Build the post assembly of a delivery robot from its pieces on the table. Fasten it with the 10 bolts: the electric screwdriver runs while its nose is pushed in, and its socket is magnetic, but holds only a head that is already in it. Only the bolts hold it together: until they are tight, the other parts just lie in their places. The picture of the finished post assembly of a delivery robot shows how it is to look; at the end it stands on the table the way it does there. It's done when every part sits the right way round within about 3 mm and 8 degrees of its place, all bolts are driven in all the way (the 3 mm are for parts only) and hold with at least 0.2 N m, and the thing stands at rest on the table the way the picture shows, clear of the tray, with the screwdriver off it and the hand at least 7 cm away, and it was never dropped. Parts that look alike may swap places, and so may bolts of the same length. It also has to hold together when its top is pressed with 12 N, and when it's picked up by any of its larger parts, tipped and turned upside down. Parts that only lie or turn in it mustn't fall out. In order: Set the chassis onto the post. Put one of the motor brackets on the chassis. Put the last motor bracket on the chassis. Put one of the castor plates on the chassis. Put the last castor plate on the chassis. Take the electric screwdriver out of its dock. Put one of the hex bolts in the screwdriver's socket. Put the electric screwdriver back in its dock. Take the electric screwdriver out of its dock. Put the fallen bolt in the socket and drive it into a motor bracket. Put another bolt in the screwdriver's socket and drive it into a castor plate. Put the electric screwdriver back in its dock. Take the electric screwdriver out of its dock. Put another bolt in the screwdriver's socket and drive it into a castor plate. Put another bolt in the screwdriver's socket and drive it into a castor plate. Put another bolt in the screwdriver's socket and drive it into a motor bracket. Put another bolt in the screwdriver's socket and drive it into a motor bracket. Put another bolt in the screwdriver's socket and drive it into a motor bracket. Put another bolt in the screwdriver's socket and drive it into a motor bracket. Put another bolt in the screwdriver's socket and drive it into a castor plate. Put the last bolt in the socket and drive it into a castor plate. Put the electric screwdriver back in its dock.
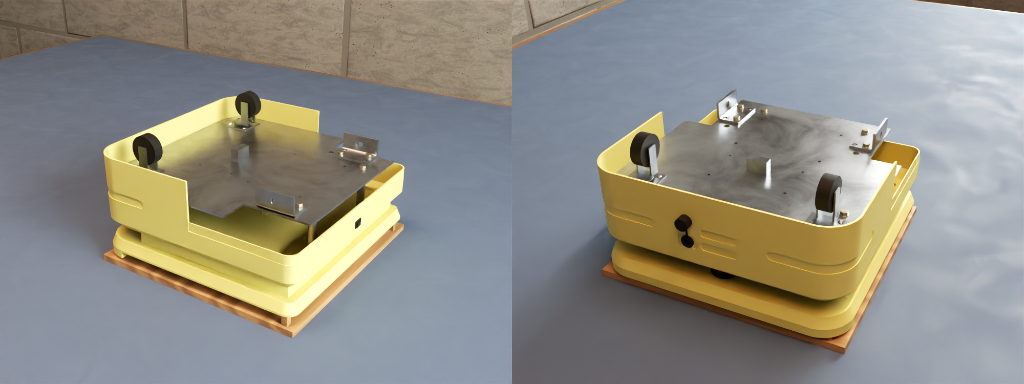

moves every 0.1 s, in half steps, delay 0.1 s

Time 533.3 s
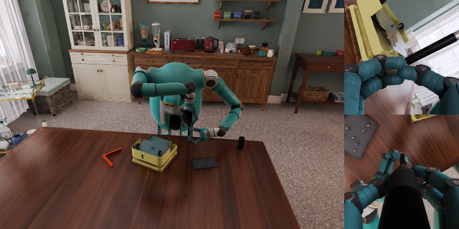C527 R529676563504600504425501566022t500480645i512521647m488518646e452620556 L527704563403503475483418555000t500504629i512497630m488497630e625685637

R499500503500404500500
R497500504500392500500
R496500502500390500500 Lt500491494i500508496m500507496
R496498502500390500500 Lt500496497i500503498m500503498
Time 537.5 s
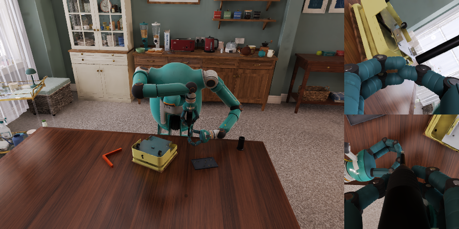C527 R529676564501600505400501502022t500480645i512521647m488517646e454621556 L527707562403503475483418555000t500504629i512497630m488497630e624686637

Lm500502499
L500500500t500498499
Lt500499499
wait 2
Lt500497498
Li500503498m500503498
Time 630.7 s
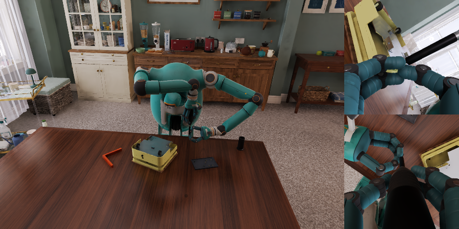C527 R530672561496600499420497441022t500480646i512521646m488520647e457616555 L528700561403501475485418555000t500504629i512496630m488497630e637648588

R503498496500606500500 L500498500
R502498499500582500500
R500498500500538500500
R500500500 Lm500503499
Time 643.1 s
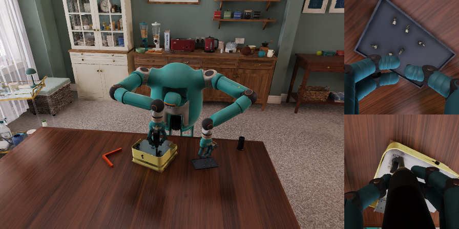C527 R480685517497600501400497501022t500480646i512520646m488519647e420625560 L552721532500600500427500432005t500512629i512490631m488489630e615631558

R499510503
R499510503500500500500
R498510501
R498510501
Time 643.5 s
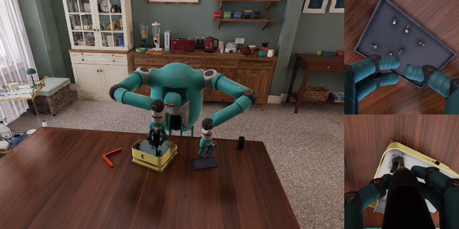C527 R480685518497600500400497501022t500481646i512520646m488519647e420625560 L552721532500600500427500432005t500512629i512490631m488489630e615631558

R498510501
hold
R498510501
hold
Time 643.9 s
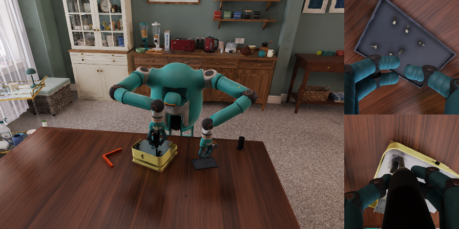C527 R480685518497600501400497501022t500481646i512520646m488519647e420626560 L552721532500600500427500432005t500512629i512490631m488489630e615631558

R498512501
hold
R498510501
hold
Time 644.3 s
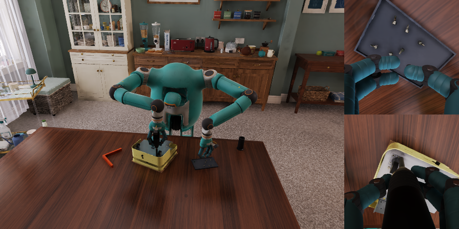C527 R479685517497600500400497501022t500480646i512520646m488519647e420626560 L552721532500600500427500432005t500512629i512490631m488489630e615631558

hold
hold
R498512501
hold
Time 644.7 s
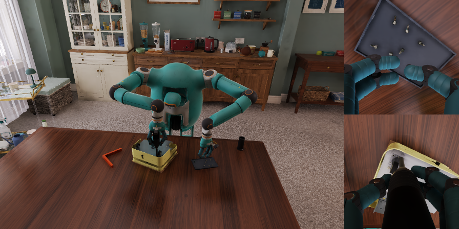C527 R479685517497600500400497501022t500480646i512520646m488519647e420626560 L552721532500600500427500432005t500512629i512490631m488489630e615631558

hold
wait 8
R498510501
R499508503
R501504502
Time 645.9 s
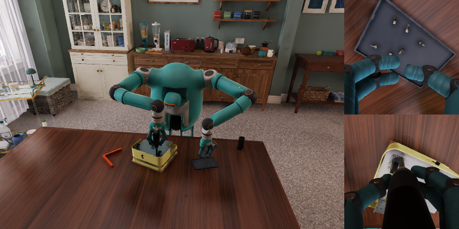C527 R479685517497600501400497501022t500480646i512520646m488519647e420626560 L552721532500600500427500432005t500512629i512490631m488489630e615631558

R500498500
R500492500500500500500i500473487
R501486502
R501472502499500498500
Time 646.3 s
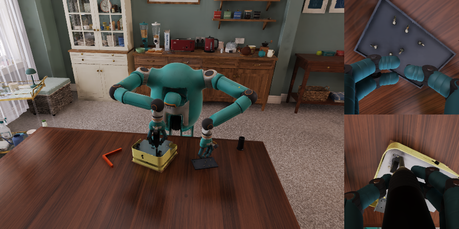C527 R480684518496600501400496501022t500480646i512520646m488519647e420625560 L552721531500600500427500432005t500512629i512490631m488489630e615631558

R503448501
R502452499
R502466499 L501504502
R499482498
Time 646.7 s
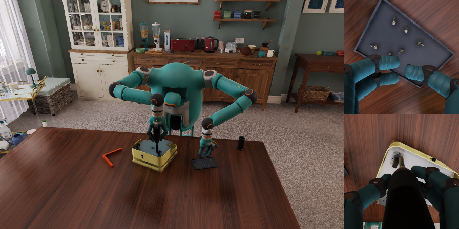C527 R480676518497600500400497501022t500480646i512520646m488519647e420621560 L552720531500600500427499432005t500512629i512490631m488489630e615631558

R499492498
R500496500
hold
hold
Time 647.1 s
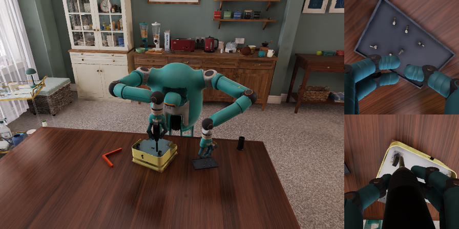C527 R480674517497600500400497501022t500480646i512520646m488519647e420620560 L552721531500600500427500432005t500512629i512490631m488489630e615631558

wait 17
Rm500475489
hold
hold
hold
hold
hold
hold
hold
hold
hold
hold
hold
hold
hold
L500504500506502499500
L500510500517504498500
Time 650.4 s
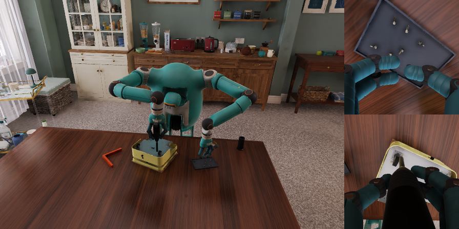C527 R480674517497600500400497501022t500480646i512520646m488519647e420620560 L552721531500600500427500432005t500512629i512490631m488489630e615631558

L502522499525506496500
L500536500527506495500
L500538500521504498500
L500528500511502499500
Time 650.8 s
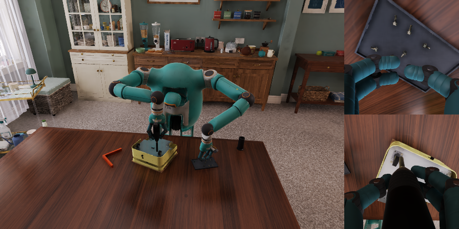C527 R480674517497600500400497501022t500480646i512520646m488519647e420620560 L552726532503599516425513435005t500512629i512490631m488489630e609635555

L498516501
L501510502
L500506500
hold
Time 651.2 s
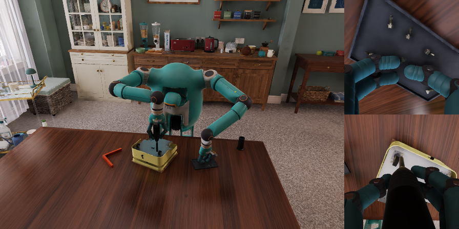C527 R480674517497600500400497501022t500480646i512520646m488519647e420620560 L552730532503598521424516437005t500512629i512490631m488489630e607639555

hold
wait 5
L501502502
hold
hold
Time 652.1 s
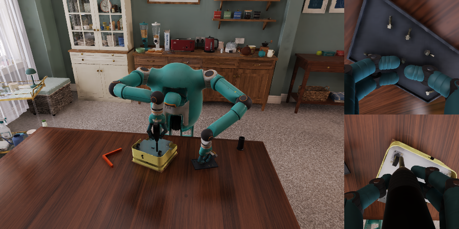C527 R480674517497600500400497501022t500480646i512520646m488519647e420620560 L552730532503598521424516437005t500512629i512490631m488489630e607639555

L502502499
hold
hold
L499502503t500500501
Lt500495501i500505500m500505501
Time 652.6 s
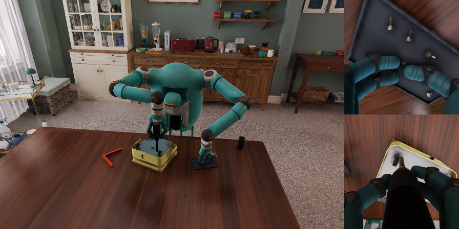C527 R480674517497600500400497501022t500480646i512520646m488519647e420620560 L552731532503598521424516437005t500512629i512490631m488489630e607639555

Lm500505500
Li500505500m500505500
Lt500500499i500501499m500501499
Lt500498499i500502499m500502499
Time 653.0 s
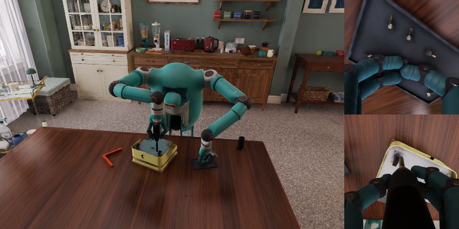C527 R480674517497600500400497501022t500480646i512520646m488519647e420620560 L552731532503598521424516437000t500507630i512494631m488494631e607639555

L502500499t500498499
Rt500531484
L499500498
hold
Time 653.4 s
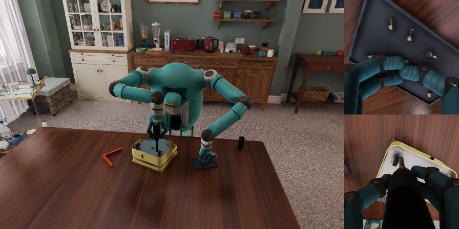C527 R480674517497600500400497501022t500480646i512520646m488519647e420620560 L552731532503598521424516437000t500506629i512495630m488495630e607639555

hold
L501502502
hold
Li500501500
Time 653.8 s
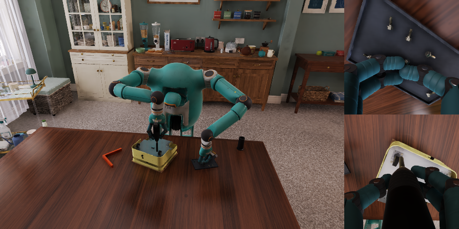C527 R480674517497600500400497501022t500480646i512520646m488519647e420620560 L552731532503598521424516437000t500506629i512495630m488495630e607639555

L500500500
hold
L500502500
hold
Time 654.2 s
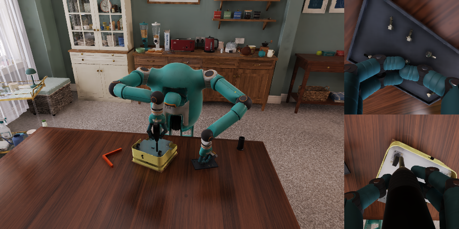C527 R480674517497600500400497501022t500480646i512520646m488519647e420620560 L552731532503598521424516437000t500506629i512496630m488495630e607639555

hold
hold
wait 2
Lt500498499i500502500m500502499
L500498500
